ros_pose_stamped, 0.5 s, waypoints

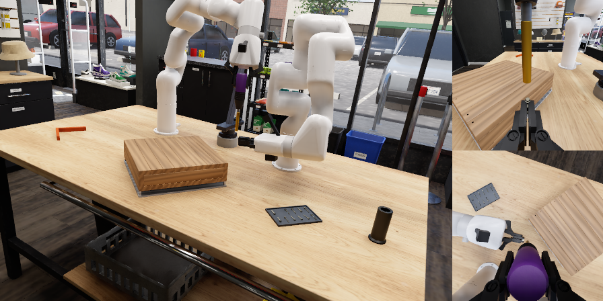R 302 203 362, 35 13 -93, 33 -94 0, 36. L 306 245 152, 8 -99 -11, -100 -8 -1, 2. Camera 1324 738 522, -82 -46 -34, -51 85 9
right_pose: {position: {x: 0.3025, y: 0.2030, z: 0.3621}, orientation: {x: -0.967, y: -0.165, z: -0.189, w: 0.034}}
right_gripper: {position: 0.0363}
left_pose: {position: {x: 0.3063, y: 0.2446, z: 0.1516}, orientation: {x: 0.546, y: -0.509, z: 0.494, w: 0.447}}
left_gripper: {position: 0.0019}

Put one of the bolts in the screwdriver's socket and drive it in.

right_pose: {position: {x: 0.3025, y: 0.2029, z: 0.3632}, orientation: {x: -0.967, y: -0.164, z: -0.189, w: 0.034}}
right_gripper: {position: 0.0009}
left_pose: {position: {x: 0.3042, y: 0.2243, z: 0.1504}, orientation: {x: 0.542, y: -0.498, z: 0.497, w: 0.460}}
left_gripper: {position: 0.0000}
